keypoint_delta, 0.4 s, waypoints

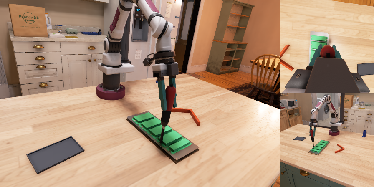R 120 252 515, 20 94 -27, -80 0 -60, 34. Camera 431, 4 39 92, 100 -9 0

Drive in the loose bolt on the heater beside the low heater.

R500504500472500479528500521
